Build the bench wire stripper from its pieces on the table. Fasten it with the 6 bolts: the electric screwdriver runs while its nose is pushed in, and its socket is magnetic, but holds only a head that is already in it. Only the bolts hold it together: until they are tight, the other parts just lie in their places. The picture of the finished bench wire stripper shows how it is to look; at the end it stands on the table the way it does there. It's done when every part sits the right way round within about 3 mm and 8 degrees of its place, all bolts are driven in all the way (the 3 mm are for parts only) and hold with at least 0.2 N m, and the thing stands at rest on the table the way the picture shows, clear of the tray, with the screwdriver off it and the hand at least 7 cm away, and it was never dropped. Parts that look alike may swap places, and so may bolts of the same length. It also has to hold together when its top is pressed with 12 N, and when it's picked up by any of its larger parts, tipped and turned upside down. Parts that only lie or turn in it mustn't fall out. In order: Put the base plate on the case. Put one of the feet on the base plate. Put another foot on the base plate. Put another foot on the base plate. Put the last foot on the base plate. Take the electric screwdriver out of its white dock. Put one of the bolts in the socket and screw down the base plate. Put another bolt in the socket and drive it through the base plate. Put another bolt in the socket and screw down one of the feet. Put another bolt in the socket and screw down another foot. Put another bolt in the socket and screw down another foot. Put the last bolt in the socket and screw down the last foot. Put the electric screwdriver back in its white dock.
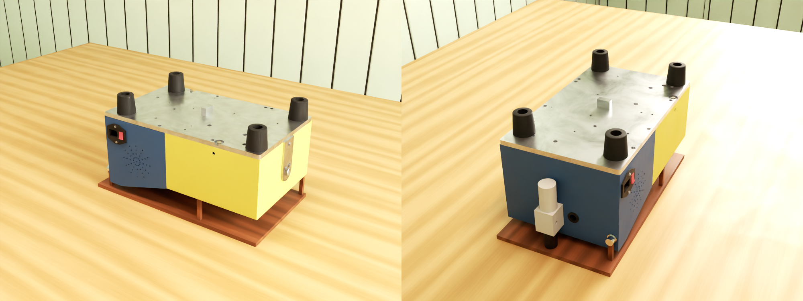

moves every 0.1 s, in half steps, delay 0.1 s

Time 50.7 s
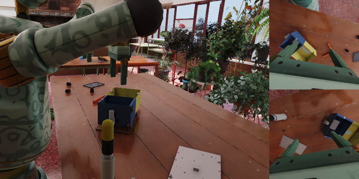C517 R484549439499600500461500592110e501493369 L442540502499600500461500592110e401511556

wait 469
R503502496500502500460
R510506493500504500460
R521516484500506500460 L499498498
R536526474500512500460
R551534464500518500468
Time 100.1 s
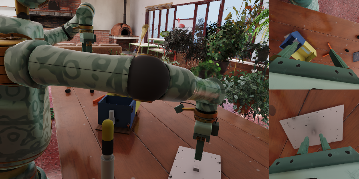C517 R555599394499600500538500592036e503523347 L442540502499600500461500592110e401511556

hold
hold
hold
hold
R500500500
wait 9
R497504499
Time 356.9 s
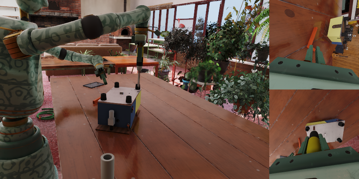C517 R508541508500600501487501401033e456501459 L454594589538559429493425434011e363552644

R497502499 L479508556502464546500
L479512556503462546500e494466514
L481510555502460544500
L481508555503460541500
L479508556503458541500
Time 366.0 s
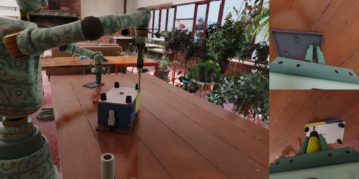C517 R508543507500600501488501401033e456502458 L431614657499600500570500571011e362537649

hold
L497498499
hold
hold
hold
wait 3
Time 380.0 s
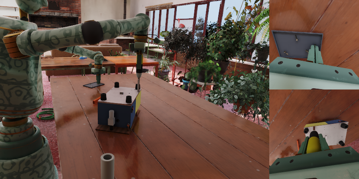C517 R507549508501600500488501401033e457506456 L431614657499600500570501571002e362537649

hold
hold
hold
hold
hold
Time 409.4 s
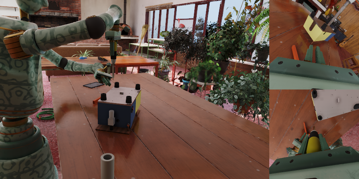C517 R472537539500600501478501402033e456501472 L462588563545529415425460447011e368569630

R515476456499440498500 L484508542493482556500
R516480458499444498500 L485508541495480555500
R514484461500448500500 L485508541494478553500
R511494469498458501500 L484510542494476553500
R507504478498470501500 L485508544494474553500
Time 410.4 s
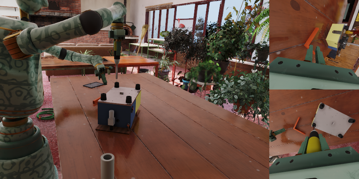C517 R477536527501600500539500408033e455497459 L454593586538560429516421442011e364553643

L485508544497464547500e496468513
L483508545499464546500
L483508545498462544500
L484508542500460543500
L485508544501460540500
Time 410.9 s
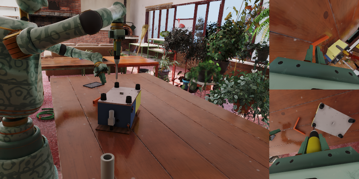C517 R477536527501600500539500408033e455496459 L450596598533572439564436458011e362546647

L484508547501458540500
L483506545501456540500
L485506544501456538500
L485506544503454537500
L485508544504454534500
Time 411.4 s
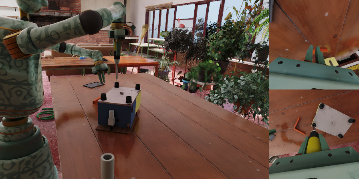C517 R477536527501600500539500408033e455496459 L446598610526583451593465489011e361541649

L485506544504452534500
L483506545505452531500
L485506544507450530500
L485506544506450529500
L485504546508450528500
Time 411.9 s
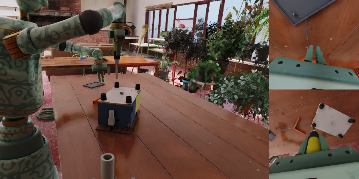C517 R477536527501600500539500408033e455496459 L442600623518592466593495536011e361537650

L484506547509448527500
L483506545510448524500
L483506545509448522500
L483506545511446521500
L483506545512446519500
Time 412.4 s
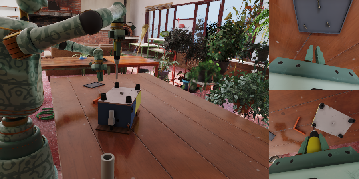C517 R477536527501600500539500408033e455496459 L438602636510598481566508575011e361534650

L483506545513446516500
L483506545513446516500
L483506545515446515500
L484510540513452511500e506492499
L486516534511460508500
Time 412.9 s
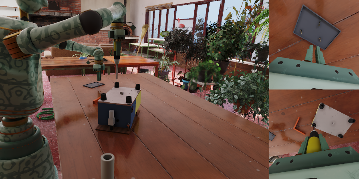C517 R477536527501600500539500408033e455496459 L434605647502600495522504597011e362533650

L490522523509472504500
L493526513506482503500
L498522505
L498516501
hold
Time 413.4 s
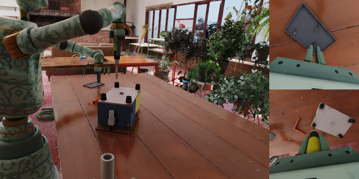C517 R477536527501600500539500408033e455496459 L433610651500600500507500600011e363535650

L500500500500500500500
L500498500
hold
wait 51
L497500499500498500500
L497502499500492500500
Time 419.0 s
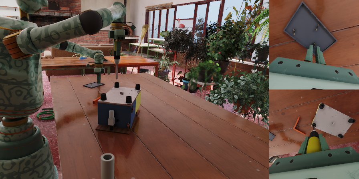C517 R477536527501600500539500408033e455496459 L433611651499600500507500600011e363535649

L500504500500484500500
L500504500500480500500
L499506498500482500500
L497508499
L498508501500496500500
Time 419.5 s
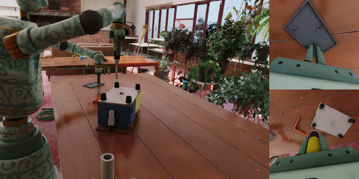C517 R477536527501600500539500408033e455496459 L433612651499600500495500600011e363536649

L500508500
L500508500
L499506498
L500498500
hold
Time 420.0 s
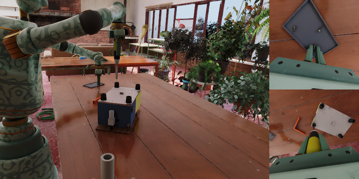C517 R477536527501600500539500408033e455496459 L433614651499600500493500600011e364538649

hold
L497498499
hold
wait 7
L499498498
L499498498500500500489
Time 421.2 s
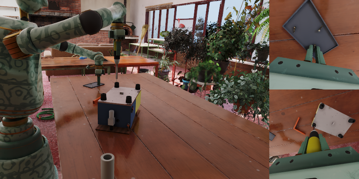C517 R477536527501600500539500408033e455496459 L433614651499600500493500600011e363537649

hold
hold
hold
hold
hold
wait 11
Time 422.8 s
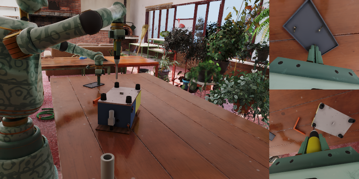C517 R477536527501600500539500408033e455496459 L433614651499600500493500600002e364537649

hold
hold
hold
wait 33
R499502498
R500506500
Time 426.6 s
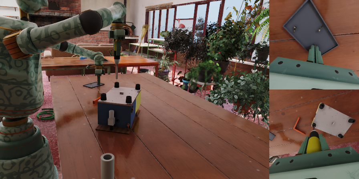C517 R477536527501600500539500408033e455496459 L433614651499600500493500600002e364537649

R500508500
R498508501
R497508499
R499508498
R499508498
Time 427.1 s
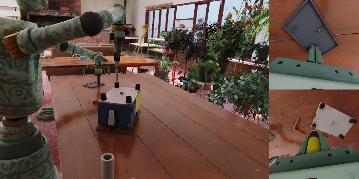C517 R478539527501600500539500408033e455498459 L433614651499600500493500600002e364537649

R500508500
R500504500
R497502499
R497502499
R497502499
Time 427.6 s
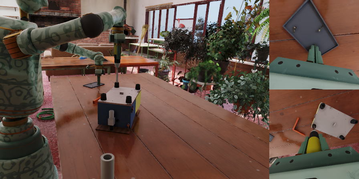C517 R478541527501600500539500408033e456499459 L433614651499600500493500600002e364537649

R499502498
R499502498
R498502501
R498502501
hold
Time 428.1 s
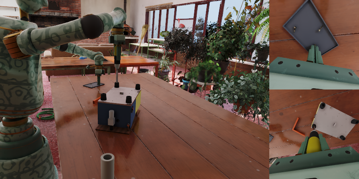C517 R478542527501600500539500408033e456500459 L433614651499600500493500600002e364537649

R499502498
R499504498
R500504500
R498502501
R498502501
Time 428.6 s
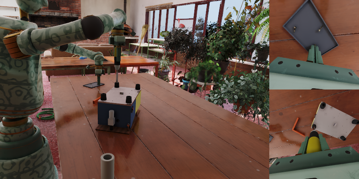C517 R478544527500600500539500408033e456501458 L433614651499600500493500600002e364537649

R497502499
hold
R497500499
hold
R499498498
hold
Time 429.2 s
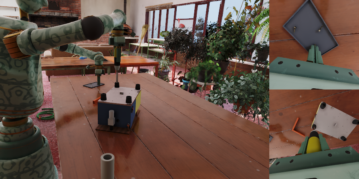C517 R478544527501600500539500408033e456502458 L433614651499600500493500600002e364537649

hold
R498498501
hold
hold
hold
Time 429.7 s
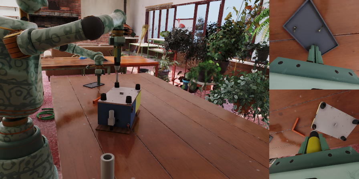C517 R478544527501600500539500408033e456502459 L433614651499600500493500600002e364537649

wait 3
R497496499
R496496500
R495496498
hold
R498496496
hold
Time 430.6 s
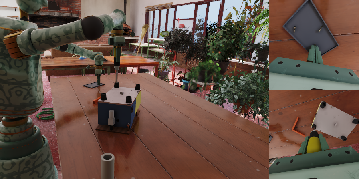C517 R477544527501600500539500408033e456502458 L433614651499600500493500600002e364537649

R501498497
hold
R502498499
R501496502
R497496504
